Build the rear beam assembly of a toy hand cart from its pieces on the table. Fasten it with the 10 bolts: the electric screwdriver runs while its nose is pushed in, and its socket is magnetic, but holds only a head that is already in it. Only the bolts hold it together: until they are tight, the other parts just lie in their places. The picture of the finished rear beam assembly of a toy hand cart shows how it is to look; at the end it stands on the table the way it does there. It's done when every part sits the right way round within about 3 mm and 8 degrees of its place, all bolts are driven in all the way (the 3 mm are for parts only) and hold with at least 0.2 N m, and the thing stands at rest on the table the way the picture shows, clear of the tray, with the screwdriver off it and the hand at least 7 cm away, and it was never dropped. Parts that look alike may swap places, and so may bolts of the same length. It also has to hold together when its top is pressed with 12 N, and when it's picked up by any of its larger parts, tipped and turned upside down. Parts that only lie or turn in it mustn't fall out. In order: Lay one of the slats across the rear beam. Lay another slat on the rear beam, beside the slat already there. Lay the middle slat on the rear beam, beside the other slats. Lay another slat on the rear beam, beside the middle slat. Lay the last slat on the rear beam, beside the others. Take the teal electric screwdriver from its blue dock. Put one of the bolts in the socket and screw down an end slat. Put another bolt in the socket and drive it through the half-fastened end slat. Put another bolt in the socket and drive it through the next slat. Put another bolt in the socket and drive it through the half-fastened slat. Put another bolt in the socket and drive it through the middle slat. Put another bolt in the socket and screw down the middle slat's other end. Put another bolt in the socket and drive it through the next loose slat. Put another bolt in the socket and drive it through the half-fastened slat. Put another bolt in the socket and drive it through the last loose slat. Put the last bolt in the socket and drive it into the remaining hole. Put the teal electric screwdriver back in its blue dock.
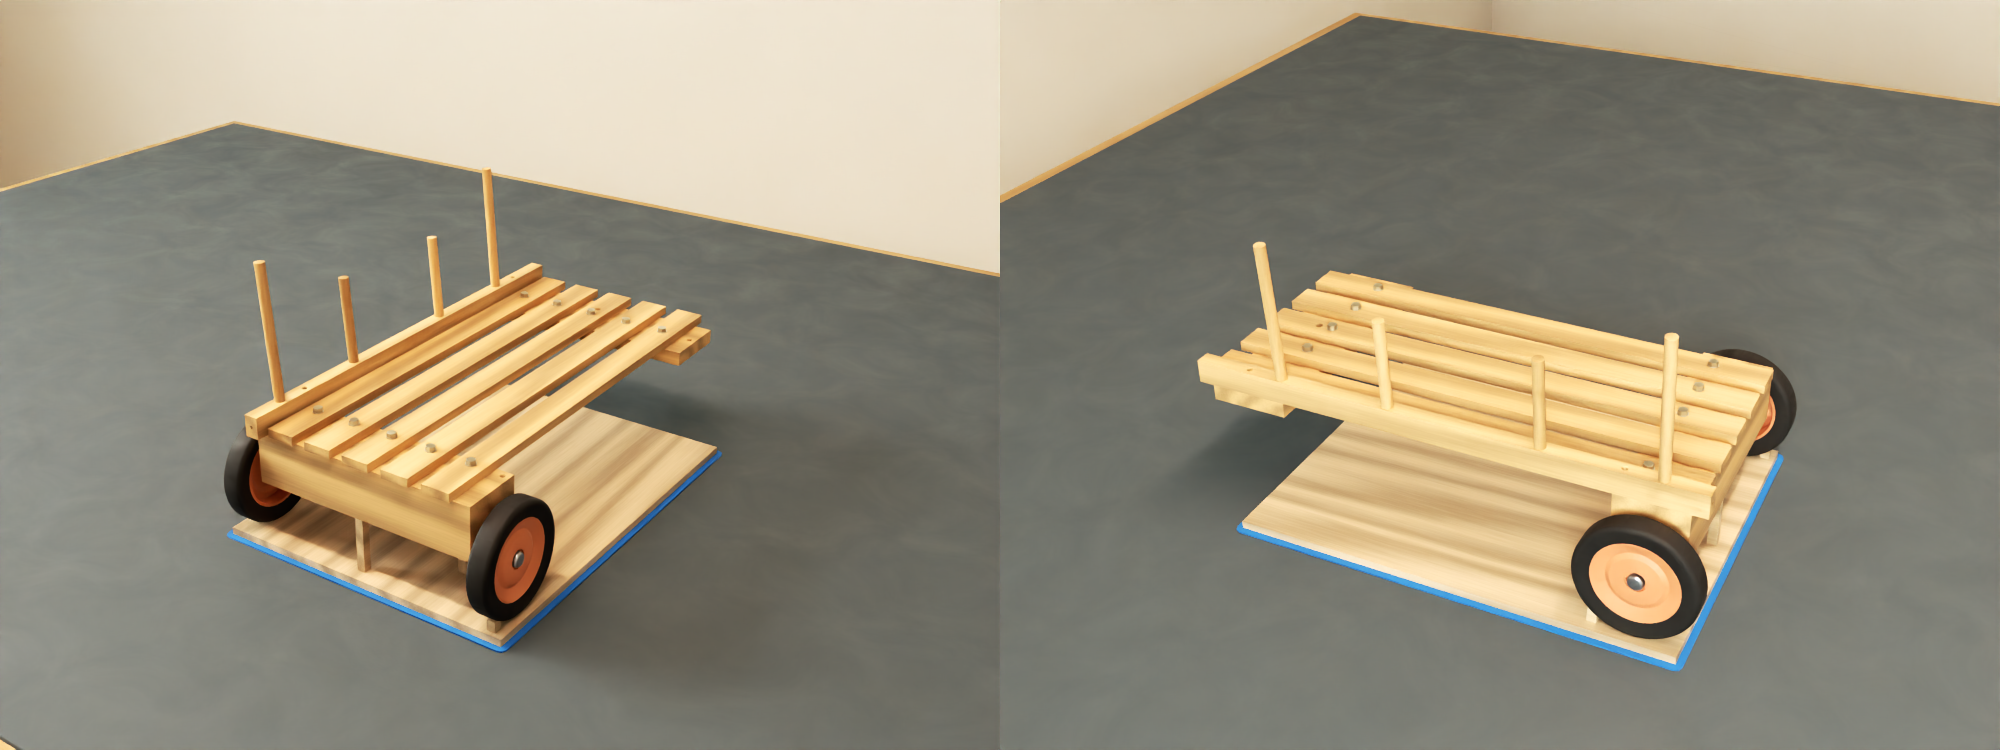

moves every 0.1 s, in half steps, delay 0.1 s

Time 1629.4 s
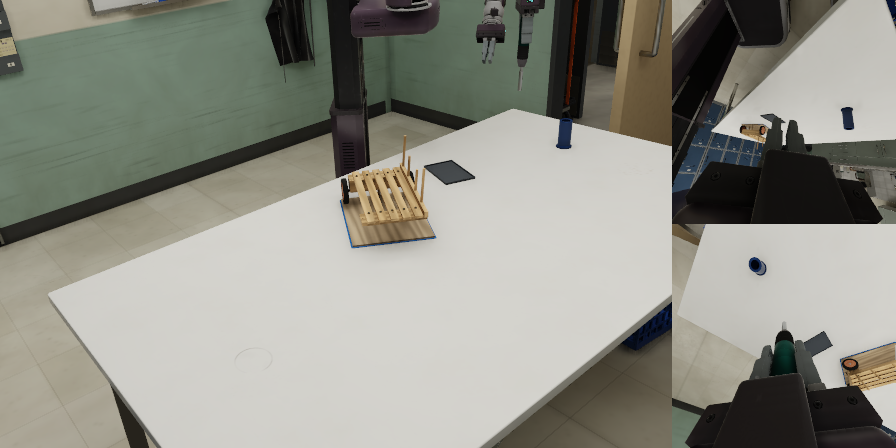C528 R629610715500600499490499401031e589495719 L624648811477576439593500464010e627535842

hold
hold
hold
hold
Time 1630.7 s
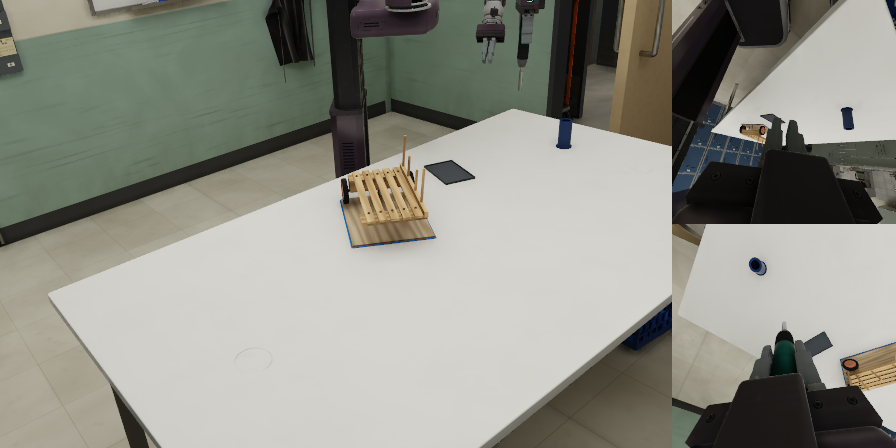C528 R629610715500600499490499401031e589495719 L623647810477576439593500464010e627535842

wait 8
R500498500
R506502501
R516506504
R531516507
R546524513500500498500
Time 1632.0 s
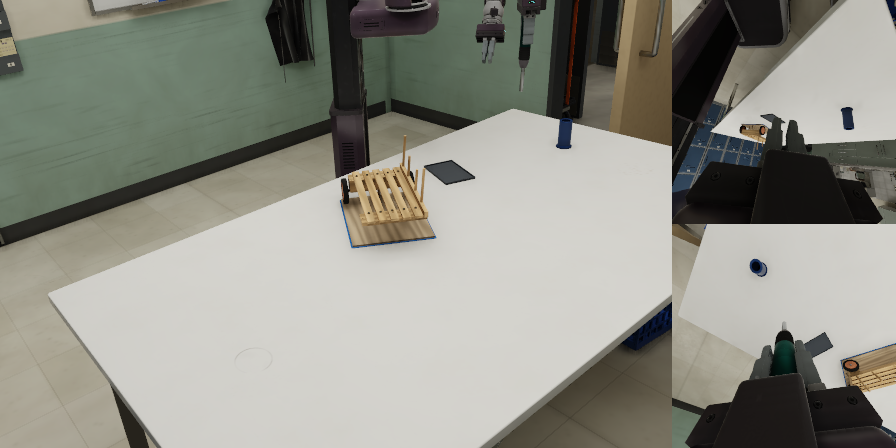C528 R631611715500600499490499401031e591496720 L623647810477576439593500464010e627535842

R560534516
R570540519499500496500
R576544518
R580546519501500496500
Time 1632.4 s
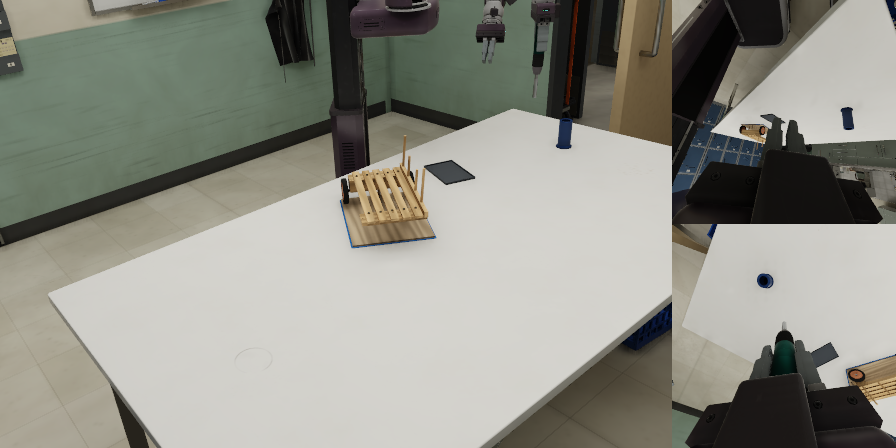C528 R643619719501600499490499401031e601505721 L623647810477576439593500464010e627535842

R578546519501500496500
R572542519
R560532516
R549524512501500496500
